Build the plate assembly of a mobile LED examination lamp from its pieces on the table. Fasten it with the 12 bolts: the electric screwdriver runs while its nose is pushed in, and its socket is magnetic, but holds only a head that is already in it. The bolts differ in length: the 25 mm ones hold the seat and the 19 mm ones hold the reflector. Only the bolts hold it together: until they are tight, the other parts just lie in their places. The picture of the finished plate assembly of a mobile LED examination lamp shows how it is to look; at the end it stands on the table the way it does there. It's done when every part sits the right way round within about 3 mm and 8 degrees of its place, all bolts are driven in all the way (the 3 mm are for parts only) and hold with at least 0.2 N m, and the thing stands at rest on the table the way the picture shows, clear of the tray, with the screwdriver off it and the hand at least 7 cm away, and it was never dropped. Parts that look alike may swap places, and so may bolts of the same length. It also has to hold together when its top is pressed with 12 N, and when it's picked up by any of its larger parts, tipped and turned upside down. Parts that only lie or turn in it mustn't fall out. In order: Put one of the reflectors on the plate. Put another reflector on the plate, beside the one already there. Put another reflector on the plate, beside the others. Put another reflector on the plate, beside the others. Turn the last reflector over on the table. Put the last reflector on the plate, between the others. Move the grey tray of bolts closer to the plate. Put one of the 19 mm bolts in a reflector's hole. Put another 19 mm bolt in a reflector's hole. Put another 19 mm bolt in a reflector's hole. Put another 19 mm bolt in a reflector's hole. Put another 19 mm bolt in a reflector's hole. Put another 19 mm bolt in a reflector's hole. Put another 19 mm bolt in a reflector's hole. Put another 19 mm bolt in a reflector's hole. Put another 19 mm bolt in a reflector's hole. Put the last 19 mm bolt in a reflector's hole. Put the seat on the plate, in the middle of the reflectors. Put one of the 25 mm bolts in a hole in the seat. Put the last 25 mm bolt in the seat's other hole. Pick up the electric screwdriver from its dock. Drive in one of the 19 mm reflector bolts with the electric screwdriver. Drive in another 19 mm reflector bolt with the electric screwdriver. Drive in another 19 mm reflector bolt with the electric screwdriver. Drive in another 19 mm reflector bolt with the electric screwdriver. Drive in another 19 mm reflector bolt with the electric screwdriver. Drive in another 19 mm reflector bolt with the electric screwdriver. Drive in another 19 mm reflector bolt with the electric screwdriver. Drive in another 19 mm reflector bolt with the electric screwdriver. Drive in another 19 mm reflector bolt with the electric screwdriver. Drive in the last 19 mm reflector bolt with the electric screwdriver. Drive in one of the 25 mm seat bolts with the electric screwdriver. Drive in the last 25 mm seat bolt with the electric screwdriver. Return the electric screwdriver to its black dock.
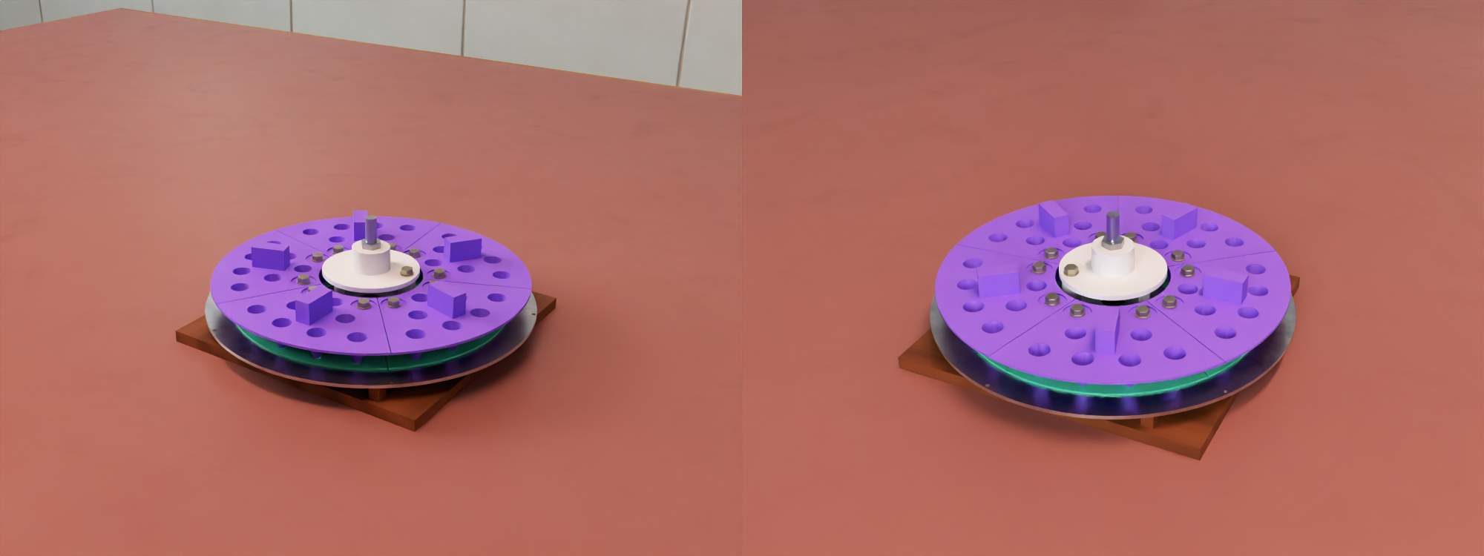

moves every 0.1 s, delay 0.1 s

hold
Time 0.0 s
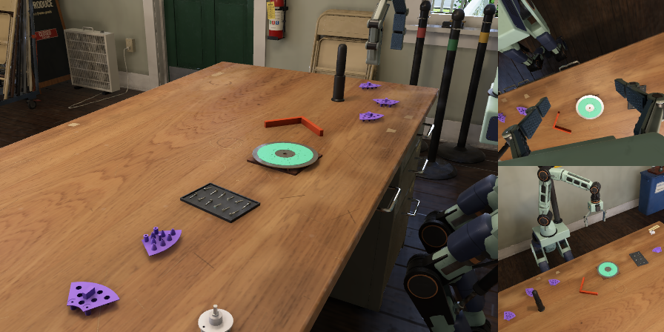C525 R569548500503600502446504416138e647455526

hold
hold
hold
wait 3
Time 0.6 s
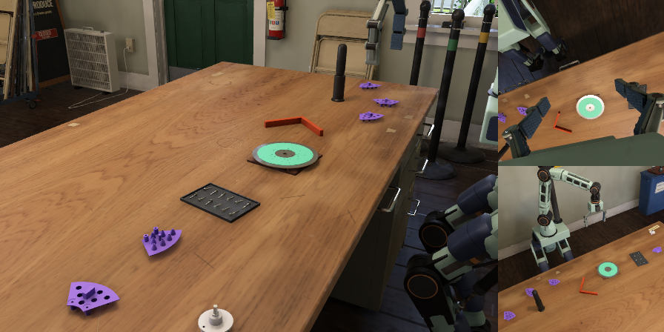C525 R569548499503600502446504416138e647455526

hold
hold
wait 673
R500501502500500500500
R499502508500501500500
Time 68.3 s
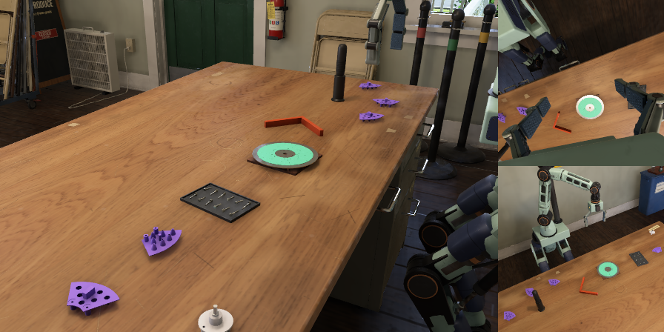C525 R569548499503600502446504416138e647455526

R498505518500504500500
R495510530500507500500
R492513540500508500500
R491513547500509500500
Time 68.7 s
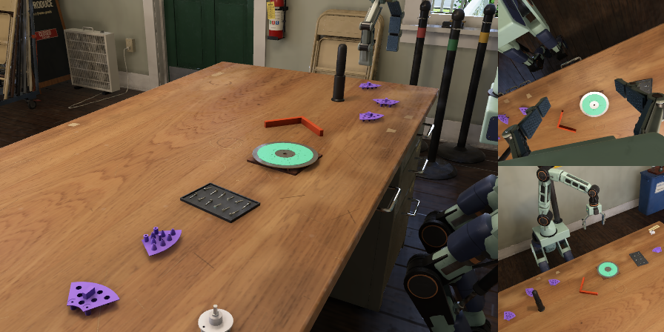C525 R567552510503600502440503420138e647455528

R491513551500511500495
R491514552501511500500
R493515552501511501485
R496516552501511501500
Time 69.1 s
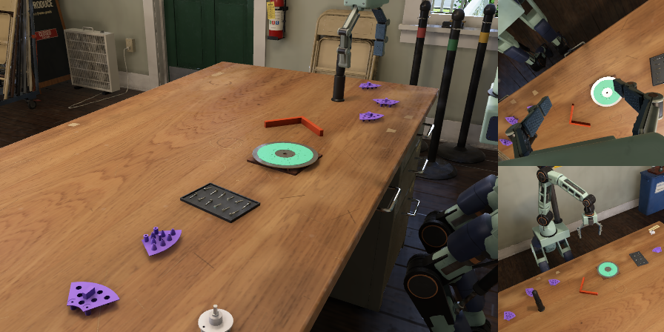C525 R564558533503600501428503431124e643455530

R499516553501511501482
R501515552501511501500
R502514551500511501481
R503515552500512500500
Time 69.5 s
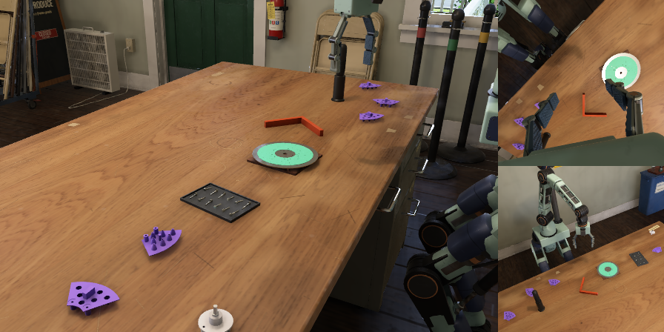C525 R564565555503600500417502444094e638457534

R504517552501512500480
R506517551501512500500
R509516550501512501479
R512517550501513501500
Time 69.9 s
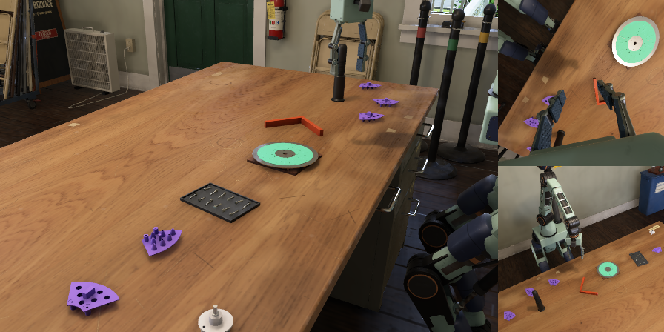C525 R567572578503600500408503460062e631460539

R516516547501512501478
R519516546501512500500e487507513
R521516546501513500480
R522518544501513501500
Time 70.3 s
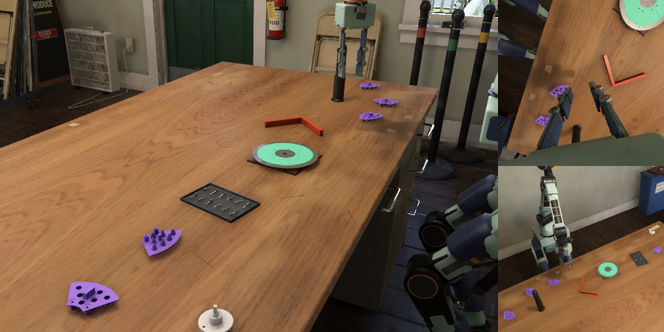C525 R575580599503600500402502479032e625463546

R525518543501513501489
R526517542500512500500
R527517541500512500500
R530518540501513500500
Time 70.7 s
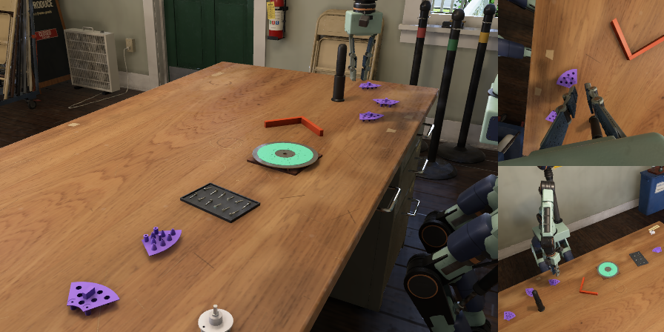C525 R586587617502600499400502498021e621467556

R533518539501513501500
R535517537501512501500
R538517536501512500500
R539517533501512500500
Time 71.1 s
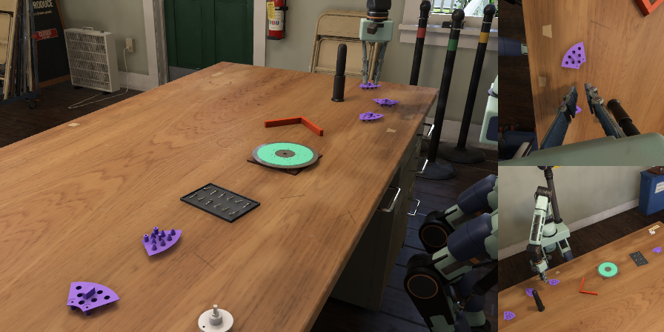C525 R604596635501600499402501519021e620472567

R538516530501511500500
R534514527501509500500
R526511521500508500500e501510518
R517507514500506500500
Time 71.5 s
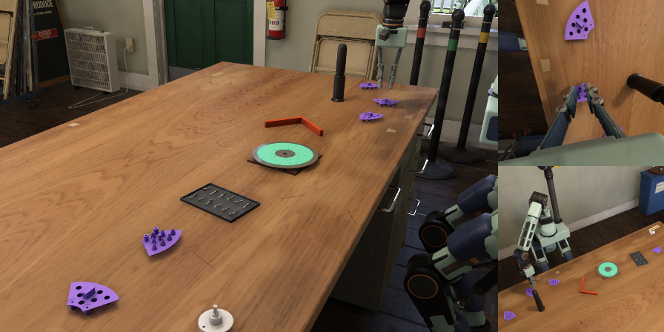C525 R616602645501600499405501531021e622477578

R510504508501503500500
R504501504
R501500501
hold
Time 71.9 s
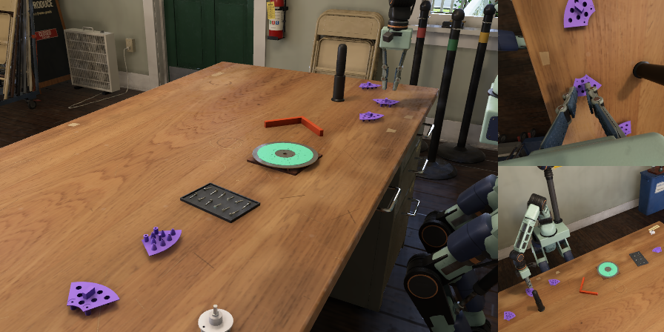C525 R619602647501600500406501534021e622477579

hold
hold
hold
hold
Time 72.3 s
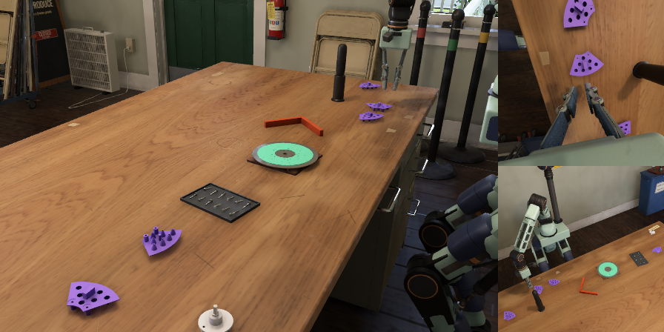C525 R619602647501600500406501534021e622477579

hold
hold
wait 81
R497500497
R493500493500501500500
